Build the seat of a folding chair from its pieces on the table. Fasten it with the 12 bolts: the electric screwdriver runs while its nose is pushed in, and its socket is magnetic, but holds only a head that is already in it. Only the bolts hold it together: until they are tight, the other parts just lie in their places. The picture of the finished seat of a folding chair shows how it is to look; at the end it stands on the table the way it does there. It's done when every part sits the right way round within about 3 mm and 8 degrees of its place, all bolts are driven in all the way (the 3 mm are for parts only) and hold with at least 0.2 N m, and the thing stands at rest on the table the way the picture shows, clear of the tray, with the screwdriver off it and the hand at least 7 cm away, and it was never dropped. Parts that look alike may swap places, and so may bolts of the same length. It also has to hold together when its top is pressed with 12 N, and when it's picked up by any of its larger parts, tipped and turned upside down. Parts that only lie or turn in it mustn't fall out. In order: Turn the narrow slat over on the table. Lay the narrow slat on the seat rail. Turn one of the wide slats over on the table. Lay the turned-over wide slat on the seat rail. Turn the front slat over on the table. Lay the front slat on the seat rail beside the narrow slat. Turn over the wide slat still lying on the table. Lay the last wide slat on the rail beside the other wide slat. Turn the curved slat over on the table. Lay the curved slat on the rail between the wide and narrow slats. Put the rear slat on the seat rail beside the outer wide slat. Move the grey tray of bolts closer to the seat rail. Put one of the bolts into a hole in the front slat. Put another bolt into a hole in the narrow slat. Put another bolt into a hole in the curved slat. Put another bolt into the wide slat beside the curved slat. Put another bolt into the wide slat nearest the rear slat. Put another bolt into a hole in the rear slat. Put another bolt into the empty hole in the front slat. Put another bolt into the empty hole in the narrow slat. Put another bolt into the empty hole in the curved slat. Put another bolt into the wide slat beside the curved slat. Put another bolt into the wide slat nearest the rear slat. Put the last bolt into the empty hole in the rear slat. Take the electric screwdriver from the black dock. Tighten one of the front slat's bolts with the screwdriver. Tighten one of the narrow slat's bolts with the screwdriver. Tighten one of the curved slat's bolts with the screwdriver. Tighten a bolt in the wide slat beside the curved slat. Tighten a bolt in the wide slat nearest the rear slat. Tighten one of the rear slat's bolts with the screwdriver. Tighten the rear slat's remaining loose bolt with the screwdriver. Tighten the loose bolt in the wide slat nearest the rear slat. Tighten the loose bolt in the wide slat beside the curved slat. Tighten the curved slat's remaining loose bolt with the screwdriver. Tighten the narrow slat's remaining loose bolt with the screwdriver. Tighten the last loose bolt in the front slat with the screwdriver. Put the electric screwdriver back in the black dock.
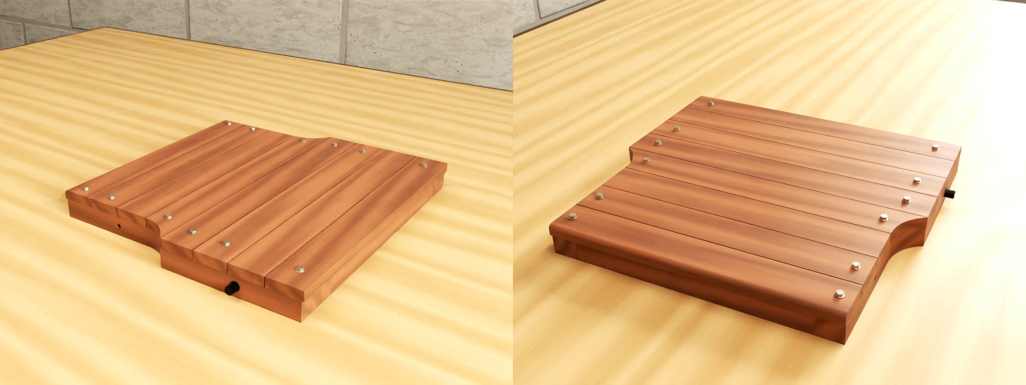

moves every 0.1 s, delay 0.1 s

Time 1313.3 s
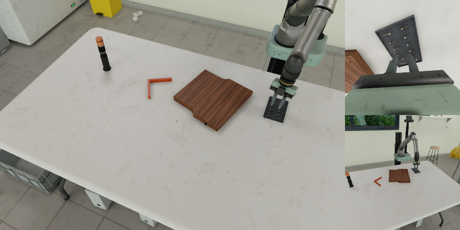C551 R616766476485597482575500434014e666653548

R497498501509514491500
R497498500508514491500
R499499499507513490500
R498499499507513489500
R499499499507514489500
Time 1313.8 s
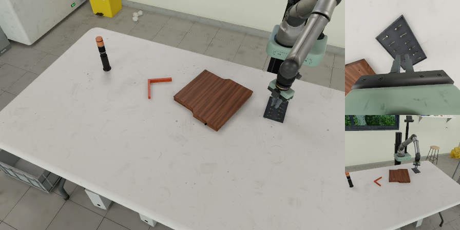C551 R615765476500600500555500417012e663660541

R500499499506514489500
R499499499505513488500
R499499498504513488500
R499499498504514488500
R500499498504514487500
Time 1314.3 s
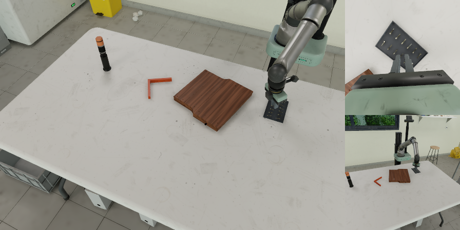C551 R615764476523597508532500405012e654667536

R499500497503514487500
R499500497502514487500
R500499497501513487500
R499499497500513487500
R499500496500514487500
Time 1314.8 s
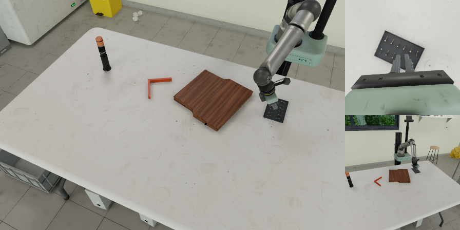C551 R614764474547588503506500400012e643673534

R498500495499514487500
R498501495499514487500
R498501495498514487500
R498501494497513488500
R498501495497513489500
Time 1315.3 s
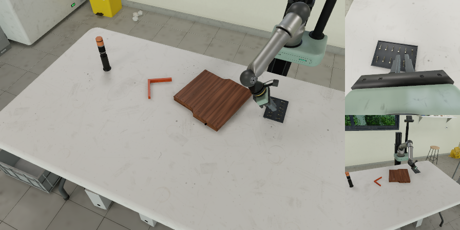C551 R614764472565575488482501402012e633676535

R498501496498510491500
R499500497498507493500
hold
R500500500500501499500
hold
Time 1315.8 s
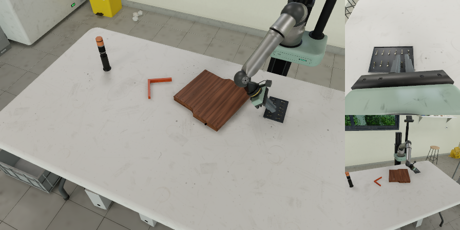C551 R613765470572565475466501406012e627678537

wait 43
R500501500
R504504499500503500500
R511509498500506500500e509496498
R514510497500506500500
R513510496500504500500
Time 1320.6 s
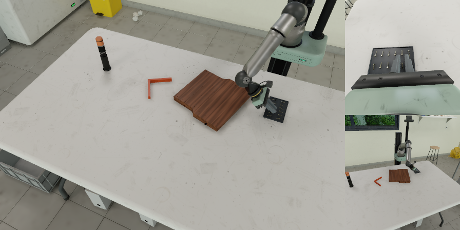C551 R615767470571565472462501408012e629677537

R510508496
R509508496
R506505497
R502502499
hold
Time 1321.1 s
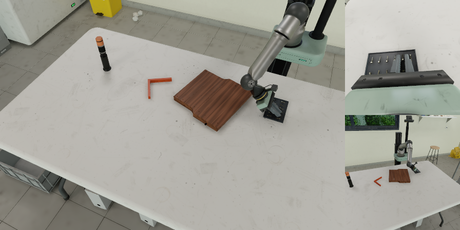C551 R621771468570565469459501409012e632677536

R500501500500500500488
hold
hold
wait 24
R500497500
R500492500
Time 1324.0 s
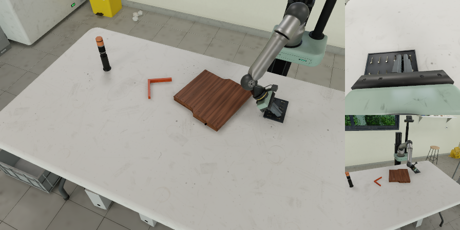C551 R621771468570564469459501409006e632677536

R494488502501499503500
R485488504502498505500
R472487507504497509500
R461486511505495512500
R455485513505494514500
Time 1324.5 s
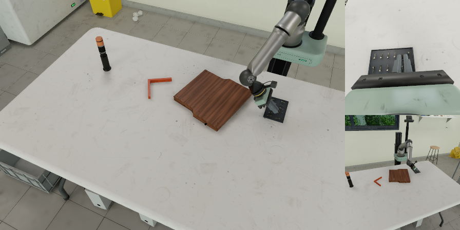C551 R614765470565571473461501408006e632674537

R452487512506494515500
R452489512506494516500e497506497
R453490513505494516500
R452491513505494516500
R449491513505494517500
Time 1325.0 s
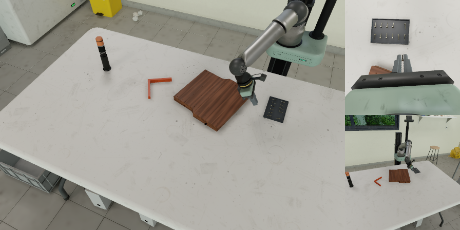C551 R590759476547587486471501404006e629676537

R449494513504494517500
R450496514503494517500
R451497513503494517500
R450497513503494517500
R449497513503494517500
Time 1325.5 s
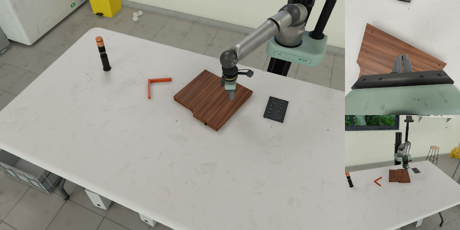C551 R560754483515599498483500401006e623680538

R450497513502494517500e492510499
R450499512501494517500
R450499511501494517500
R450501511501494517500
R450503512500494517500
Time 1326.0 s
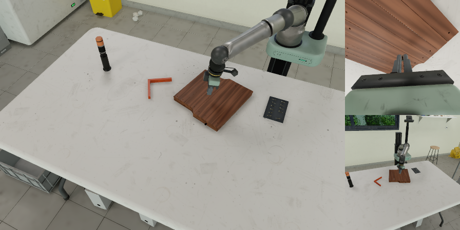C551 R532753490484599501495501400006e618686538

R449506513500494517500
R449507512500494518500
R452509510499495517500
R458510507499495515500
R471512504499496510500
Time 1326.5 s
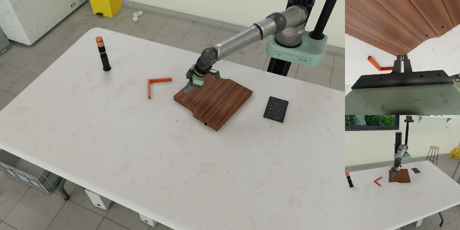C551 R504755496454589498506501400006e611692540

R488513501499498505500
R497509500
hold
hold
hold
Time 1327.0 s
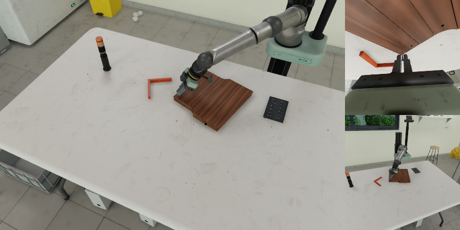C551 R496760497446584495509500400006e609696540

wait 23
R501502500
R501503500
R501504499
hold
R500502500
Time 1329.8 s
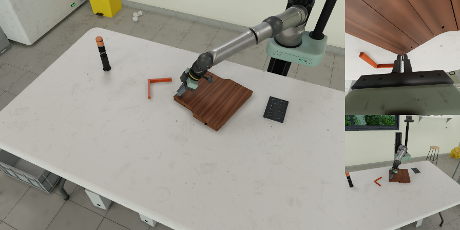C551 R497761497446584495509500400006e609696540

hold
R499501500
R499501500
R499502500
R500502500
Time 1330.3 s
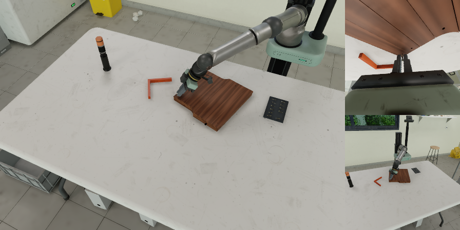C551 R497762497446584495509500400006e609696540

R500503500
R501504500
R500500500
hold
hold
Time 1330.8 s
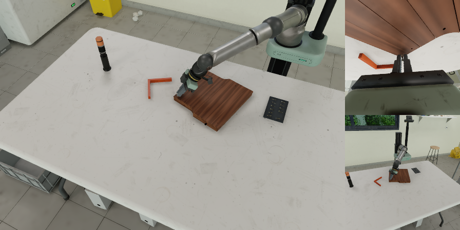C551 R497762497446584495509500400006e609696540

hold
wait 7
R500498500
R500496500
R500495501
R500497501
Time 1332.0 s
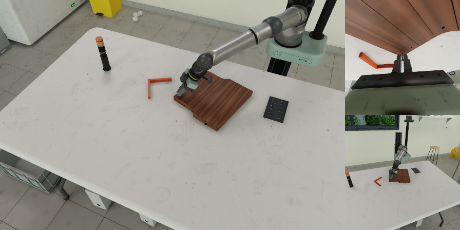C551 R497761497446584495509500400006e609696540

hold
hold
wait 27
R499501500
R499502500
hold
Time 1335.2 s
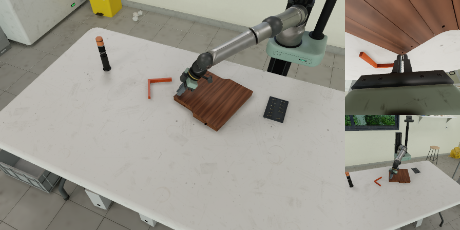C551 R496761497446584495509500400006e609696540

R500501499
R500502499
R500502500
hold
R500501500
hold
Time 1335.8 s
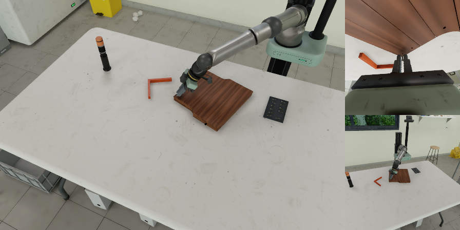C551 R496762497446584495509500400006e609696540

hold
R499501500
R499502500
R500504500
R501505501
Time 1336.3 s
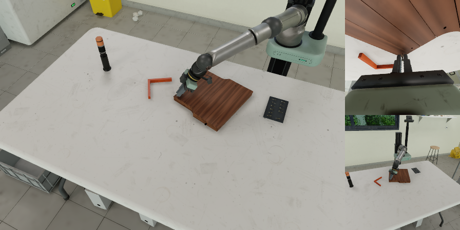C551 R496762497446584495509500400006e608697540

R500500500
hold
hold
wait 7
R500499500
R500498500
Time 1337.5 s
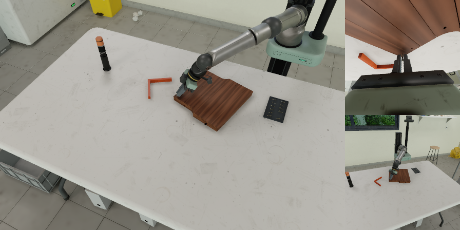C551 R496762497446584495509500400006e608697540

R500497500
R500497500
hold
hold
hold
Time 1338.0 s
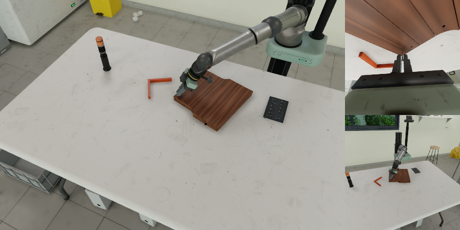C551 R496761497446584495509500400006e608696540

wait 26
R500501499
R500502499
R500503500
hold
R499502500
hold
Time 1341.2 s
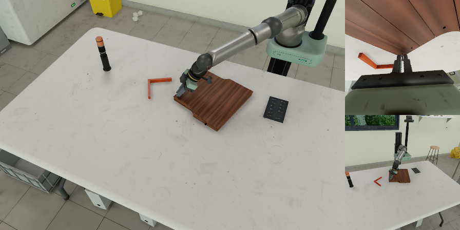C551 R496762497446584495509500400006e608697540

R499501501
hold
R500503500
R500504500
R500500500
hold
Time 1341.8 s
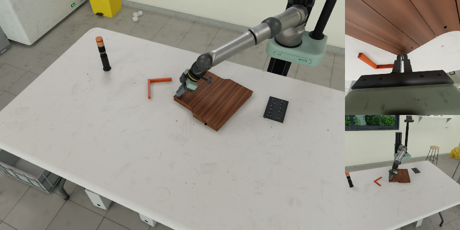C551 R496762497445584495509500400006e608697540

hold
hold
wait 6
R499498500
R499497500
R500497500
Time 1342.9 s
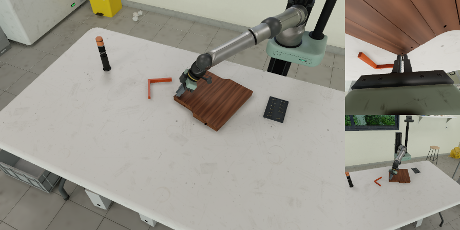C551 R496762497446584495509500400006e608697540

R500498500
hold
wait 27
R501500500
R502500500
R502501500
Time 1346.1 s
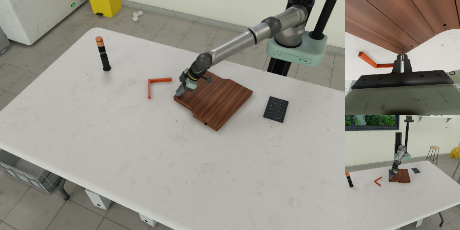C551 R496761497446584495509500400006e608697541

R502502500
R501502500
R500502500
R499502500
hold
